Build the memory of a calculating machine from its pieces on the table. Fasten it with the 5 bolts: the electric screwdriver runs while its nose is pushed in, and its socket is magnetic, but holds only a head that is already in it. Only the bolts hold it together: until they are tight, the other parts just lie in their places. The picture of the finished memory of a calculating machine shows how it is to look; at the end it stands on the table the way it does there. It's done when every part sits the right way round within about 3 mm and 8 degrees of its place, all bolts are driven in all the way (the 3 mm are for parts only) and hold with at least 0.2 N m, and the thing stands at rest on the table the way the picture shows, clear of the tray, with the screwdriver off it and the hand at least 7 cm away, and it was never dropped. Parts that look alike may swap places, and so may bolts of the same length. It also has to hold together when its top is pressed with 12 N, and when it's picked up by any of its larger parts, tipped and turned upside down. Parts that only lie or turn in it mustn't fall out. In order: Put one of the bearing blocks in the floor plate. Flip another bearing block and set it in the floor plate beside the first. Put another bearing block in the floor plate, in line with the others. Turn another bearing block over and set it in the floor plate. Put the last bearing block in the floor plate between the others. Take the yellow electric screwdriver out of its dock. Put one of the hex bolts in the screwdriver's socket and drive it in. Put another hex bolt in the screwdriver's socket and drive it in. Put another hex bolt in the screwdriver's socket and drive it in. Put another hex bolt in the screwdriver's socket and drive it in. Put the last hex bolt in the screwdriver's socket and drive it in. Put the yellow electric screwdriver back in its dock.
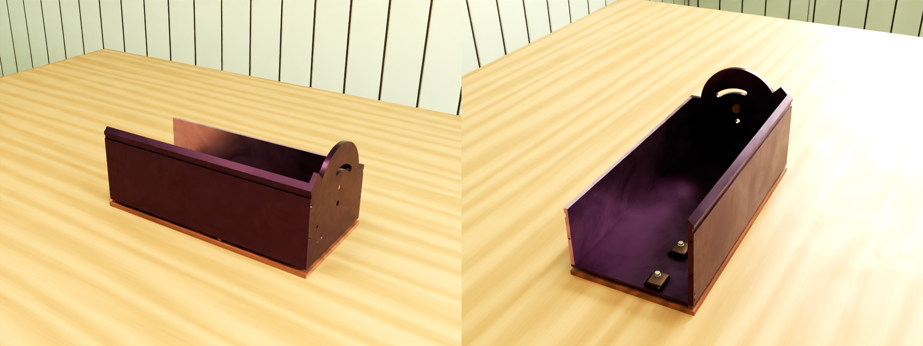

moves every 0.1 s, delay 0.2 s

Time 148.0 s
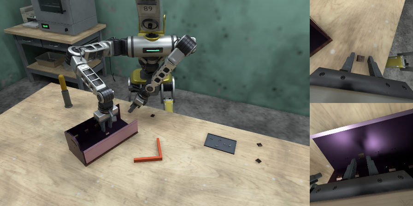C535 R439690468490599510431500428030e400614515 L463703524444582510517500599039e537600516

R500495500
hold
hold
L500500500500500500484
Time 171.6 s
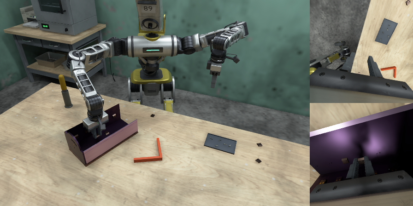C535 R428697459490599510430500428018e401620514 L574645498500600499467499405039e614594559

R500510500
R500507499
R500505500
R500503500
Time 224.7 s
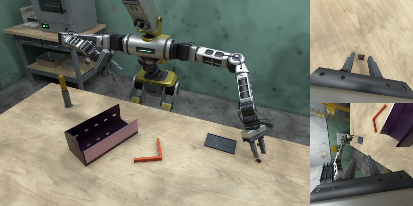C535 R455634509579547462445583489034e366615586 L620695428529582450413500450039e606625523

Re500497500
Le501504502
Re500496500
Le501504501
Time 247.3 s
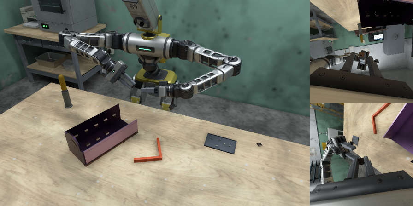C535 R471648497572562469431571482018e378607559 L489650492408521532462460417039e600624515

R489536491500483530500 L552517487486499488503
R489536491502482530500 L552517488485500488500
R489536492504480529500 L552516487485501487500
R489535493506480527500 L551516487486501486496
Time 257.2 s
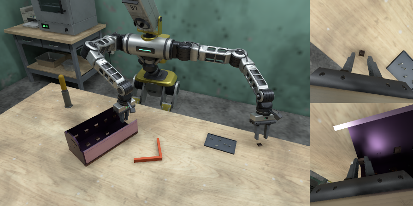C535 R458696490490599510430500428018e416613530 L631696456505595469401500486037e614626541

R499509500
R499510500
R500509500
R500507500
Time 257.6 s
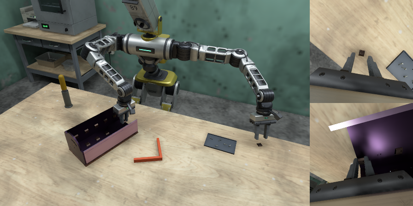C535 R458699490490599510430500428018e416615530 L631696456505595469401500486037e614626541

R500505500
R500503500
hold
hold
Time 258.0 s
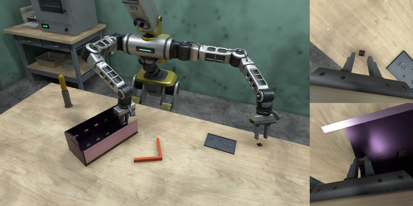C535 R458701490490599510430500428018e416616530 L631696456505595469401500486037e614626541

hold
hold
hold
hold
hold
hold
hold
R499502500
R498502500
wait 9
R498502500500500501514
R498502500500500501512
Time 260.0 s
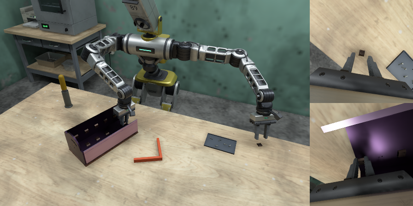C535 R458701490491599510430500428021e416616530 L631696456505595469401500486037e614626541

hold
hold
hold
hold
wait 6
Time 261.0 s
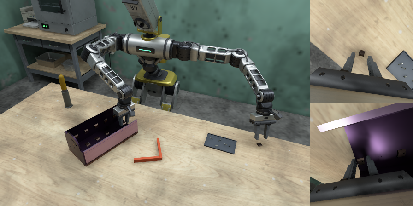C535 R457701490490599510430500428030e416616530 L631696456505595469401500486037e614626541

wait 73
R500499500 L500502499
R500496500 L500505498
R501492499 L500510497
R501488499 L499514497
R501483498 L499515497500500501500
R502479498 L500513498
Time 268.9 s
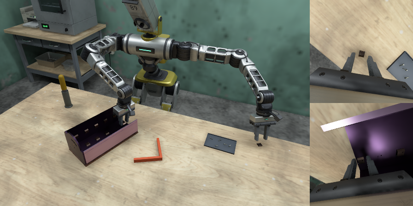C535 R458698489490599510430500428030e416615530 L631700454505595469401500486037e614627539

R502480498 L500510499
R502484499 L500506500
R501488499 L500503501
R501492499
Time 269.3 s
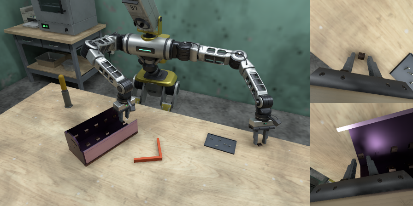C535 R458691489490599510430500428030e416611531 L631704454504595469401500486037e613627537

R500496499
R500499500 L500500500
L500500500500499500484
hold
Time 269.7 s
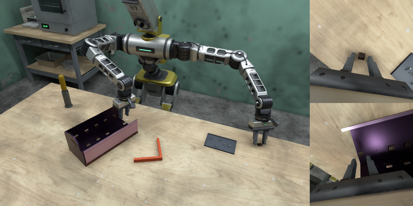C535 R459688488490599510430500428030e416610531 L631704454504595469401500486037e613627537

R500500500 L500500500500500500500
hold
hold
L500500500500500500479
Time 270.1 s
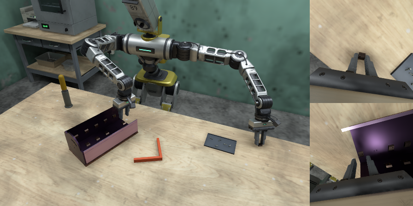C535 R459688488490599510430500428030e416610531 L631704454504595469401500485021e613627537

hold
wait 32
R499498500500499500500 L500499500
R498494501500498499500 L500496500
R496488503500497499503 L498492500500501500500
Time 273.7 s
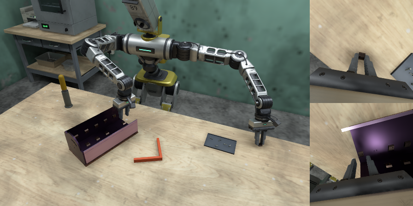C535 R459688488490599510430500428030e416610531 L631704454504595469401500485018e613627537

R493481505500495499500 L496488501500502500500
R490473506500492499504 L491484502501504499500
R488466507500490498500 L483481502502506499500
R483462509501488498504 L474479503503509498500
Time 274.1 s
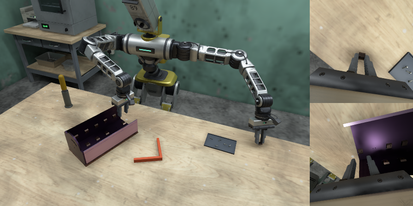C535 R456682490491599509435501424037e411605534 L630700454504595469401500487018e614627539

R477462512501487498500 L466479504503513498500
R471466515500486498504e472482524 L459480504504516498500
R465473517500486498500 L453481505505519498500
R460479519500486498505 L449483505505520498500
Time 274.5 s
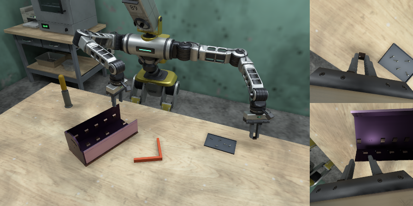C535 R448666494492599508450503414045e401597542 L618692456502596472400503503018e615626542

R455485520500486498500 L448483506504520498500
R452487522500486498504 L448484506504520498500
R453489524501486498500e466502539 L449485505504520498500
R454489525500485498504 L448486504504520499500
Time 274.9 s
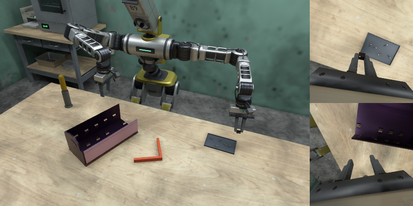C535 R431657503494600505469503405054e385596557 L597684459499598478405506532018e614626540

R453488524500485499500 L448488505504520499500
R452488523500486499504 L447491506504520499500
R451489523500486499500 L448494506504520500500
R451490523500486499500e483511540 L448497506503520500500
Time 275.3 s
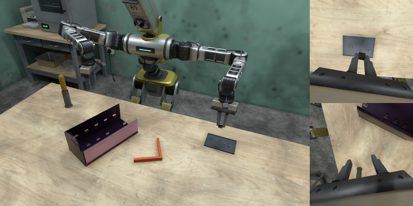C535 R410652513496600504491503400062e373599575 L574678461496599485419506559018e611626532

R452489523500486499500 L447499507503520501500e485498473
R453489523500486499504 L445500507503520501500
R453491524499486499500 L445500508503520501500
R456494524499487499500 L445500508503521501500e477499470
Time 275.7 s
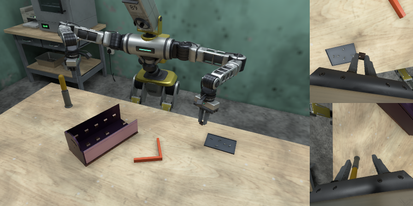C535 R388647525498600502514502401066e367604592 L549677465492599492443502582018e604625520

R462496521500488499500e497515525 L445500507502521502500
R469499517500490499500 L445500505502521502500e470498470
R476502512500493500500e499511512 L445500505502520502500
R484501508500495500500 L443497504501520503500e463495471
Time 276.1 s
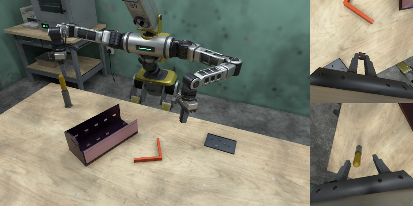C535 R373646533499600501530501404066e365610603 L528678468489599498468498595018e593627507

R492504504e500508503 L444501505502520503500
R497502501 L445498504501520504500e460497476
R499503500 L447501505502521504500
L447498505501521504500
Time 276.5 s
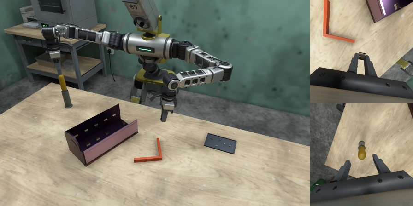C535 R367647536500600501535501406066e365613605 L504677470486599505497495600018e576626496

L446501506501520504500
L445501506500520505500
L445501505500520506500
L448502505500520506500
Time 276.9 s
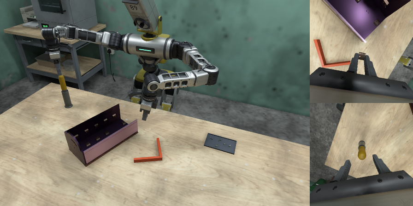C535 R366647536500600501535501406066e365612605 L478677473483598512532494595018e556627490

L452505505500519505500
L458509505500517505500
L466515505500515505500
L475521504500513504500
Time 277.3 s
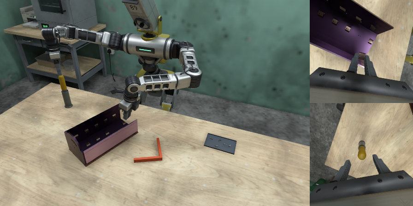C535 R366647536500600501535501406066e365612605 L458679476480596518557497582018e537630489

L483525503500509503500
L490526503499506502500
L496523502499503502500
L498518502500502501500
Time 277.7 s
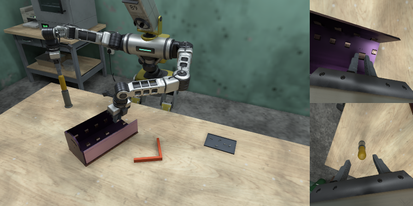C535 R366647536500600501535501406066e365612605 L450688477478595522568499573018e529636490

L499512501
L500506501
hold
L501501500
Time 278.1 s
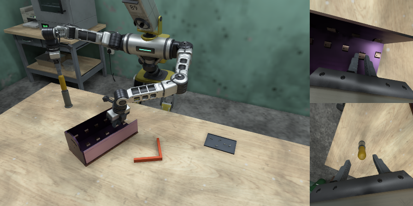C535 R366647536500600501535501406066e365612605 L449695478478595522570500571018e529638491

hold
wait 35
L499501501
L498503502
L497506504
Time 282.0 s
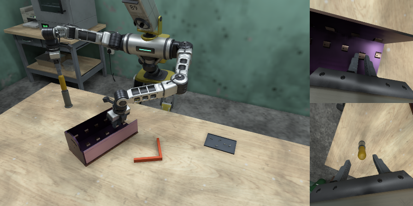C535 R367647536500600501535501406066e365612605 L449695478478595522570500571018e529639491

L496509504
L496509504
L497508503
L498506502
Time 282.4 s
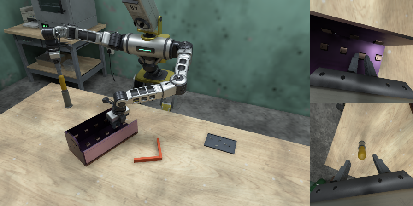C535 R366647536500600501535501406066e365612605 L448698480478595522570500571018e528640492

L499505501
L500503500
L500502500
L500502500
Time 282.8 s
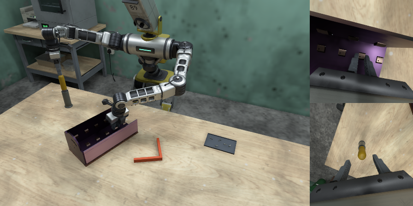C535 R367647536500600501535501406066e365612605 L447700480478595522570500571018e527641492

hold
hold
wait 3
L500501500500499500514
L500501500500499500512
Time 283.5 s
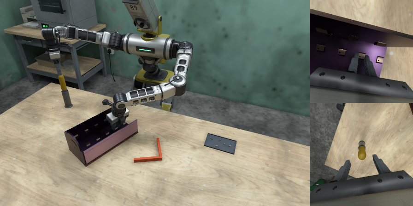C535 R367647536500600501535501406066e365612605 L447701480478595522570500571018e527641492

L500500500500500500500
hold
hold
hold
hold
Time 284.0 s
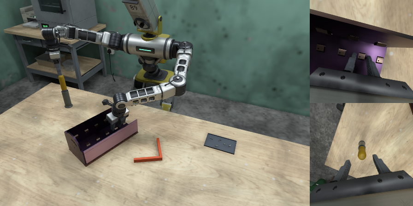C535 R367647536500600501535501406066e365612605 L447701480478595521570500572030e528641492

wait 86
R500502500 L500499500
R500505499 L500497500
R500510499 L500493500
R500516499 L500488499
R500524499 L501483498
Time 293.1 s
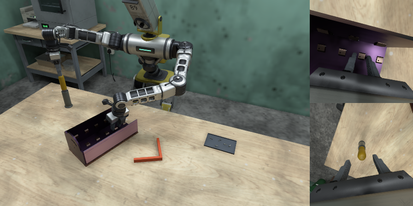C535 R367650536500600501535501406066e365613605 L447699480478595521570500572030e528641492

R500530500 L502480498
R500532500 L503480498
R499531500 L503482499
R499527499 L502486499
